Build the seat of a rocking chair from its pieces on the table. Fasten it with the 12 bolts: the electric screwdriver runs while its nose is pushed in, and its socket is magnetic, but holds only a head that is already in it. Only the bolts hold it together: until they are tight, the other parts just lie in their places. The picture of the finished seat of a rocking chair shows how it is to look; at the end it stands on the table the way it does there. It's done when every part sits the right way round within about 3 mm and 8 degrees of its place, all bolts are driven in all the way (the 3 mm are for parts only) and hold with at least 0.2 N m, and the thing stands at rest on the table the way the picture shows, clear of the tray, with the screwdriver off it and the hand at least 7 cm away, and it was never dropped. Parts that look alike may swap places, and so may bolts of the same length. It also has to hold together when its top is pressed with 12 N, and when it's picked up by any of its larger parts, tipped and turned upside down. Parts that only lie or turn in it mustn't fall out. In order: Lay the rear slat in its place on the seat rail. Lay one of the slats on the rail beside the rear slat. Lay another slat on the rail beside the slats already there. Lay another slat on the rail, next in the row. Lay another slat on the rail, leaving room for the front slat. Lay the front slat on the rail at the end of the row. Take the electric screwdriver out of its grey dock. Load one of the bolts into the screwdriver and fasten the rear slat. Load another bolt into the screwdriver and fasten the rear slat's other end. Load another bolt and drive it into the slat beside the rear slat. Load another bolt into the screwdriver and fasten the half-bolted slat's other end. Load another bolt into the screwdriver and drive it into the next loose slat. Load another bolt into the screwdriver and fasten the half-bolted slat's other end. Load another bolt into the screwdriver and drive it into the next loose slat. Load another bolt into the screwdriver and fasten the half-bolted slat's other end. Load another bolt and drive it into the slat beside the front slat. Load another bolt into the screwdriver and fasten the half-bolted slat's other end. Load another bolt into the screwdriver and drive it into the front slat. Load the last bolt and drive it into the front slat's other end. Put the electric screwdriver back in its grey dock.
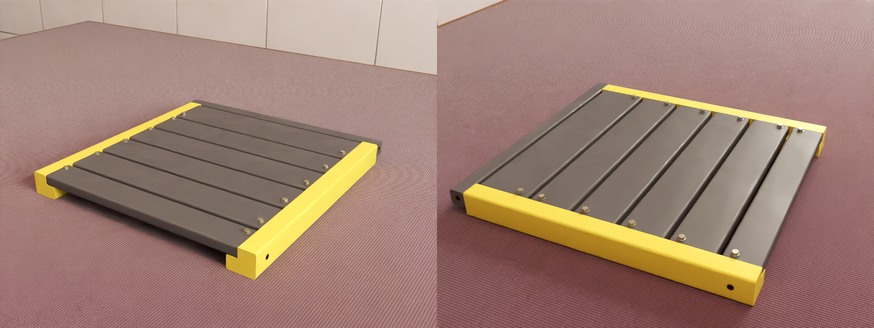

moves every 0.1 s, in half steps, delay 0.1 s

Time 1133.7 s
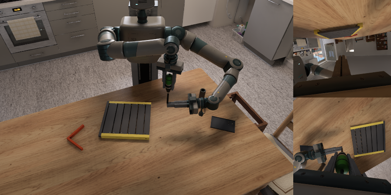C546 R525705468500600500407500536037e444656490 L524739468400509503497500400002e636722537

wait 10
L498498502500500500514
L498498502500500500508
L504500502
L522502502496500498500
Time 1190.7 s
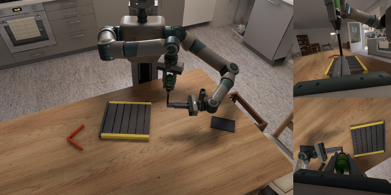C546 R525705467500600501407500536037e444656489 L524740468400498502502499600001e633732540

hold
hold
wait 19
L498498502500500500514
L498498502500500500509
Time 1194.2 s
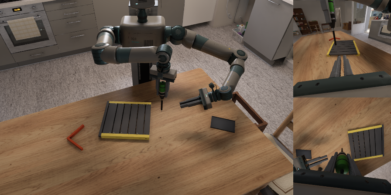C546 R512714457500600501407500537037e432663486 L548744471411545496492493599010e645707551

R418554433 L595512518511488429500
R414554433 L599512516509488429500
R414556439 L601512514509488429500e499464486
R430558453e460536494 L601510514512488427500
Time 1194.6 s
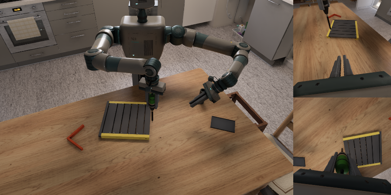C546 R498724445500600501407500536037e422670484 L565747474438578494482492598010e647699552

R455558471 L601504514512488427500e489476467
R477546488 L601500516511488429500
R490534497 L597498518511490433500
R498516502 L581496516510492443500
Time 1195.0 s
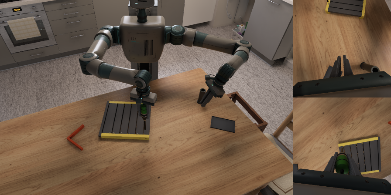C546 R491734439500600501407500536037e418675483 L583748476475597497471496596010e646695548

L559494516506494456500
L531496511505496472500
hold
L502498504
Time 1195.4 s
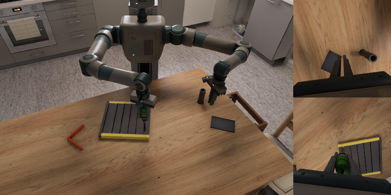C546 R491736439500600501407500536037e418675483 L593748478499600500467500594010e644694545

hold
hold
hold
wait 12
R498500502
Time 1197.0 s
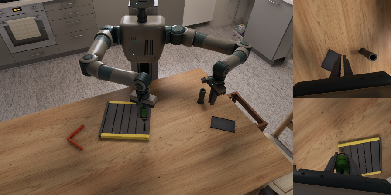C546 R491736439500600501407500536037e418675483 L593748478500600500467500594010e644695544

R498504500
R498506498
R500506500
R500508502
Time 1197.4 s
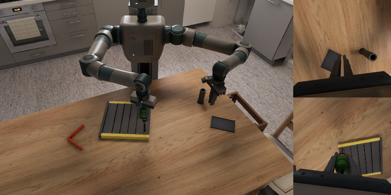C546 R491737439500600501407500537037e418676483 L593748478500600500467500594010e644695544

R498510502
R498510502
R498508502
R498506504
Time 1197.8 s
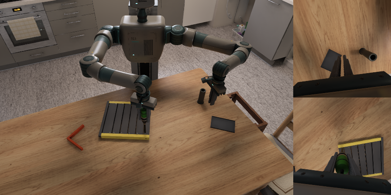C546 R491740438500600501407500536037e418678483 L593748478500600500467500594010e644695544

R498506504
R498506504
R498506502
R498504502
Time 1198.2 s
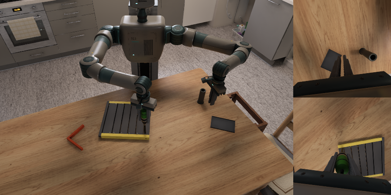C546 R491741439500600501407500536037e418678483 L593748478500600500467500594010e644695544

R498508502
hold
hold
hold
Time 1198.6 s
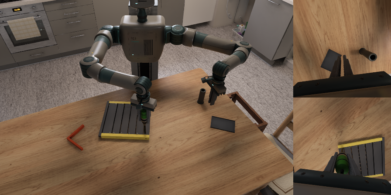C546 R491741439500600501407500536037e418679483 L593748478500600500467500594010e644695544

hold
hold
hold
R498506502e504518498
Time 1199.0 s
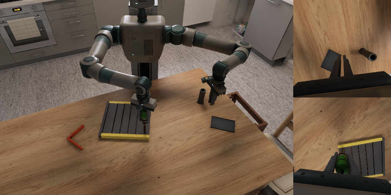C546 R491742439500600501407500536037e418679483 L593748478500600500467500594010e644695544

R498508502
hold
R498508502
hold
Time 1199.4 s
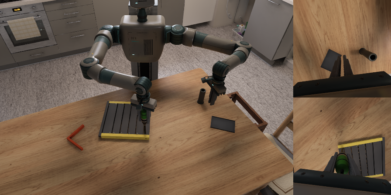C546 R491742439500600501407500536037e418680483 L593748478500600500467500594010e644694544

R498508502
hold
R498508502
R498508504
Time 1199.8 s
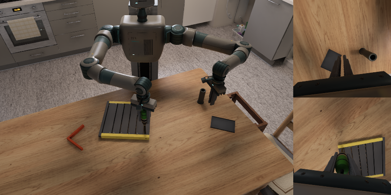C546 R491742439500600501407500536037e418681483 L593748478500600500467500594010e644694544

hold
R498510502
hold
hold
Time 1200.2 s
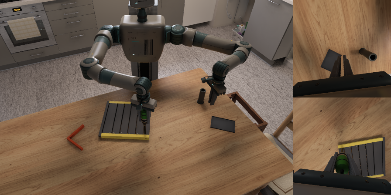C546 R491742439500600501407500536037e418681483 L593748478500600500467500594010e644694544

hold
hold
hold
hold
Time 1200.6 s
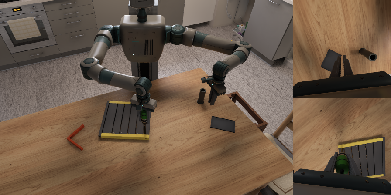C546 R491743439500600501407500536037e418681483 L593748478500600500467500594010e644694544

hold
R498508504
hold
R498510502
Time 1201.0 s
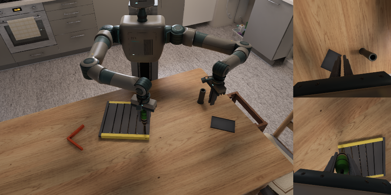C546 R491743439500600501407500536037e418681483 L593748478500600500467500594010e644694544

hold
hold
hold
hold
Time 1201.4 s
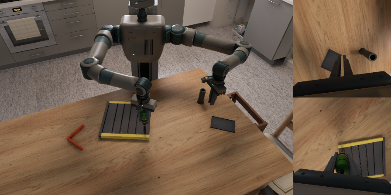C546 R491743439500600501407500536037e418681483 L593748478500600500467500594010e644694544

hold
hold
R498510504
hold
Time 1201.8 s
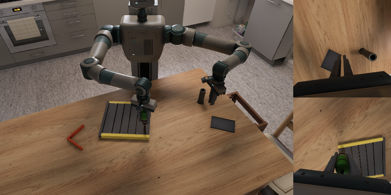C546 R491743439500600501407500536037e418681483 L593748478500600500467500594010e644694544

hold
hold
hold
hold
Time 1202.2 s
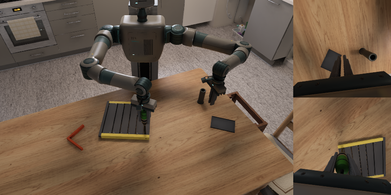C546 R491743439500600501407500536037e418681483 L593748478500600500467500594010e644694544

hold
hold
R498510502
hold
